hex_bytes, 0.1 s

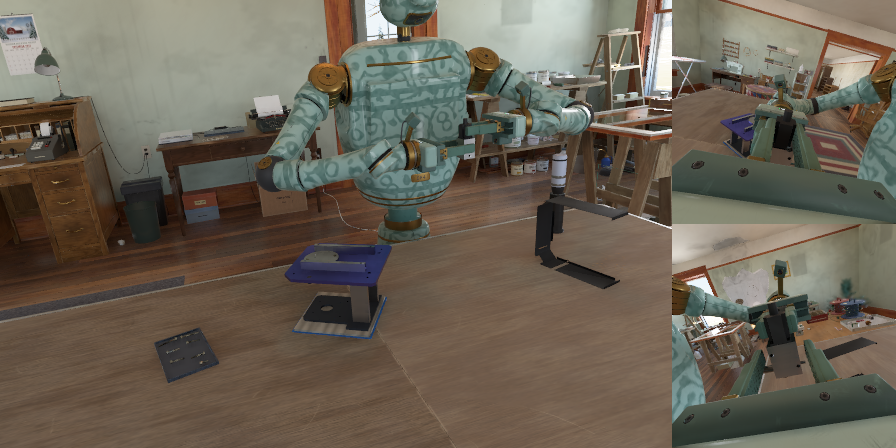R 280 237 1121, 96 -1 27, 27 0 -96, 54. L 292 199 1123, -96 0 -27, -27 0 96, 24. Base. Camera 537, -3 34 94, 100 9 0

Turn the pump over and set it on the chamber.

809801801800800800FF7800800800800800800FF4800800800
